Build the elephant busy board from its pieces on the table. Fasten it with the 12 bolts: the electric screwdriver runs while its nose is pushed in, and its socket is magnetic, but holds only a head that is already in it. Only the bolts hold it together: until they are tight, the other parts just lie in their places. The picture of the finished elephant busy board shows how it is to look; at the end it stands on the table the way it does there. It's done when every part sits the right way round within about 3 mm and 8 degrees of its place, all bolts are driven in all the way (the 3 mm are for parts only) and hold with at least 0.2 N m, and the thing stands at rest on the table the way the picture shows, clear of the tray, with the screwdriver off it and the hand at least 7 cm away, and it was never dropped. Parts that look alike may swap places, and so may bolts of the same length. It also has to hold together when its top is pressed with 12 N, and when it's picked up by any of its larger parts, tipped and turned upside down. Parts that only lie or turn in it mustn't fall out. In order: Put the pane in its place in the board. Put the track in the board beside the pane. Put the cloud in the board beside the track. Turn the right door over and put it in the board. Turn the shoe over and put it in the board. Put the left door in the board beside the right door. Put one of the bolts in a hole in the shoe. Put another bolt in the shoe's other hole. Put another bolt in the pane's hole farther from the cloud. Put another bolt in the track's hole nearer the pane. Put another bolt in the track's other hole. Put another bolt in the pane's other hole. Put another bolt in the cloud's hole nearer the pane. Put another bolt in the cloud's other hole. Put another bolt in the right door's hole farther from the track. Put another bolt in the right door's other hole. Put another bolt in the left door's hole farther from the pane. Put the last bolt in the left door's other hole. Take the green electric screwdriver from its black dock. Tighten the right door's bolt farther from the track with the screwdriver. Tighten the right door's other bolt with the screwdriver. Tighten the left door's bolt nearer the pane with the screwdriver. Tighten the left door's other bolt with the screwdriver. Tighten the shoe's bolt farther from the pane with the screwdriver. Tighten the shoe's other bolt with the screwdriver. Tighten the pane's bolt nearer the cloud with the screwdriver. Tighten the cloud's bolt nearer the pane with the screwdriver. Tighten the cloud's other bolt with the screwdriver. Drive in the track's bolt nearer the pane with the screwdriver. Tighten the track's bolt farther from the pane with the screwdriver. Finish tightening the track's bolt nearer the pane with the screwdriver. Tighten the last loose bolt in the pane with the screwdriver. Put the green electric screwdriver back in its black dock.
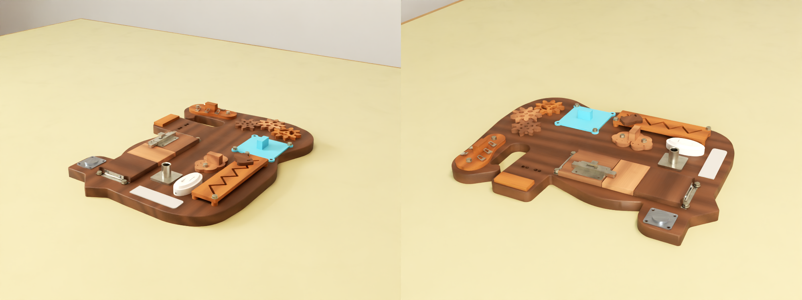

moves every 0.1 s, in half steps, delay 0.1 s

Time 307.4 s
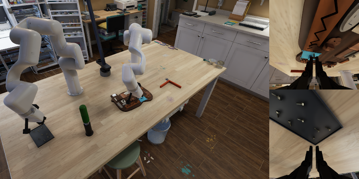C539 R353694407500596529400500500008e374569469 L506692469526588540417500556006e501599543

hold
L500500500
R500500500
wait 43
L498502499498502499500
L498504499
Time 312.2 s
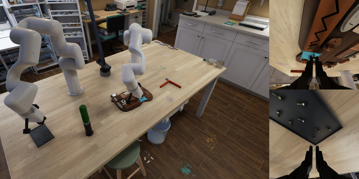C539 R353694407500596529400500500008e374569469 L506692469526588540417500556006e501599543

L498504499
hold
hold
hold
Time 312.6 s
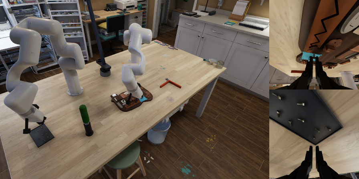C539 R353694407500596529400500500008e374569469 L506693469527588539417500556006e501599543

hold
hold
L500502500
L500504500
L500508500
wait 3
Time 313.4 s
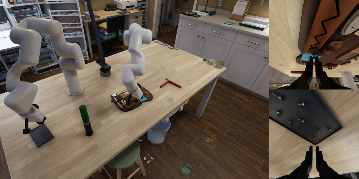C539 R353694407500596529400500500008e374569469 L506694469527588539417500556006e501599542

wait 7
L500502500
L500508500
L500510500
hold
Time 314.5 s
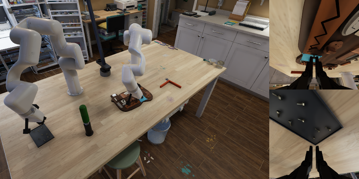C539 R353694407500596529400500500008e374569469 L506695469527588539417500556006e501600542

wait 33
L500500500
hold
hold
hold
hold
hold
L500500500500500500514
L500500500500500500505
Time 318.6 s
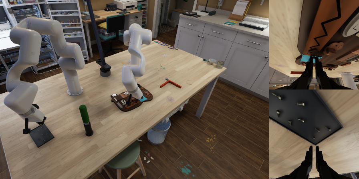C539 R353694407500596529400500500008e374569469 L506695469527588539417500556007e501599542

hold
hold
R500506500
R501518498e492504488
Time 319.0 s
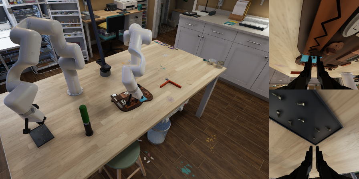C539 R353694407500596529400500500008e374569469 L506695469527588539417500556012e501599542

R500524500
R498522499
R500514497 L500496500
R501512498 L500490500
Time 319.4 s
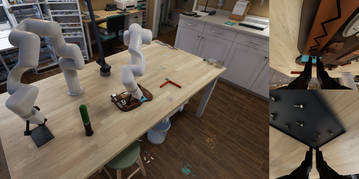C539 R353699406500596529400500500008e373570466 L506695469527588539417500556011e501599542

R500508500 L501484498
R500508500 L501484498
R498504499 L500488500
hold
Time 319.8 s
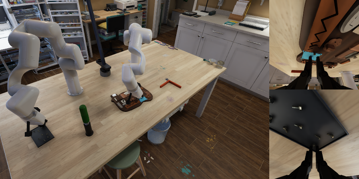C539 R353700406500596530400500500008e373570465 L506692469527588539417500556011e501598543

R498500499
R500502500 L500500500
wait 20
R500502500500500500495
hold
hold
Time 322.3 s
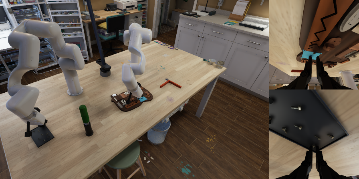C539 R353700406500596529400500500008e373570465 L506692469527588539417500556011e501598543

R500502500500500500495
R500496500
hold
R500502500
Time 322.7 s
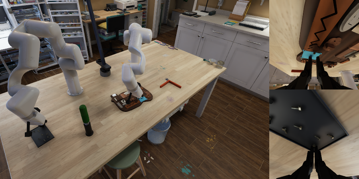C539 R353700406500596529400500500002e373570465 L506692469527588539417500556011e501598543

hold
hold
hold
hold
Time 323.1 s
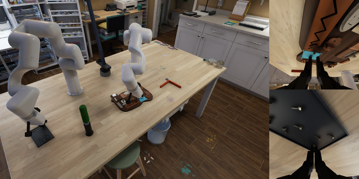C539 R353700406500596529400500500002e373570465 L506692469527588539417500556011e501598543

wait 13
R500498500500498500500 L500498500500498500500
R506478502498494499500 L496484499494486498500
R515456504497484495500 L491470495488470496500
R544448509487458484500 L483466489476448491500
R574462523484432475500 L477478487467428490500
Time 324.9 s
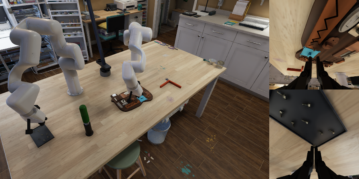C539 R357693407501597525401505486002e374567473 L504687468522590536408508538011e501595545

R596476527478416470500 L473486486465416490500
R603480525476412469500 L471484482466410491500
R610484526474412469500 L472482480468406495500
R609486520474416469500 L471482482472408500500
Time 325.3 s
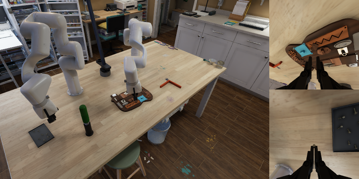C539 R378689413510599512431516430002e377564489 L498684465509597524405516473011e500588550

R608484519475424470500 L474482482475408506500
R611482521478428470500 L466482481477406513500
R614480527480434471500 L465480480481406518500
R613482531482440471500 L465478480484406523500
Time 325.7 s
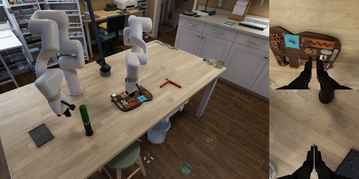C539 R400686417525597506478512403002e377564498 L492680461492599509441502419011e500583556

R611480537485446468500 L462476477489408530500
R603480541488452467500 L460476476493412535500
R601480547492458468500 L454472474497416546500
R600478551496462469500 L450468473499424553500
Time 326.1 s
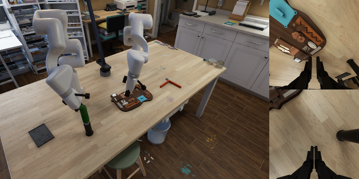C539 R421682425542590509515503401002e375564502 L483675456468594491501491400011e501579561

R602476555499464469500 L447466471498436560500
R600476554503470467500 L441464468496452560500
R600478548508476468500 L447482473496470550500
R596484543512482472500 L453502476495486535500
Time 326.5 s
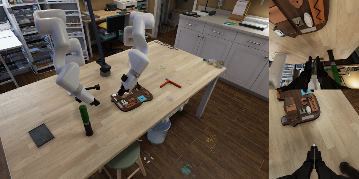C539 R442677437557579521536498407002e374564500 L472668450441576473540499408011e505578562

R585496534512488479500 L460518483496496518500
R569508526508494486500 L470520486
R549518518506498492500 L482514491
R536520513 L490512497499500502500
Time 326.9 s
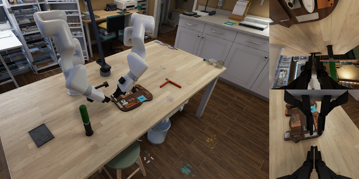C539 R456678443564571530542500409002e380564493 L466672447436571471542501409011e505581558

R519516508 L496506499
R510510503
R503504500
R503502500 L498500499
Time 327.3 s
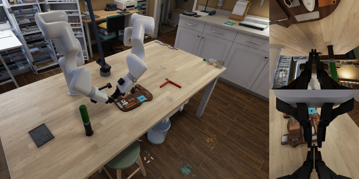C539 R459680444564571530542500409002e382564490 L465673447435570470542500409011e505582558

R504500501
R503502500
hold
R500500500
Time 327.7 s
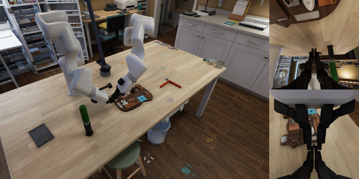C539 R460681444564571530542500409002e382564490 L465673446435570470542500409011e505582558

hold
R500500500
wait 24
L496504499
L492510497
L491512495
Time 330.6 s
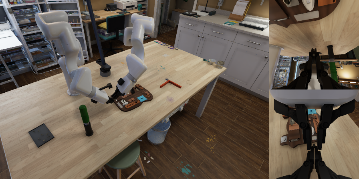C539 R460681444564571530542500409002e382564490 L465674446435570470542500409011e505582557

L494508495
L495504496
L496502499
L497500500
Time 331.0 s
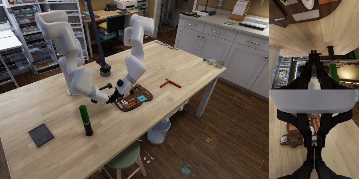C539 R460681444564571530542500409002e382564490 L463675446435570470542500409011e505583556

hold
L500500500
hold
L500502500
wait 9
L500500500500500500489
hold
hold
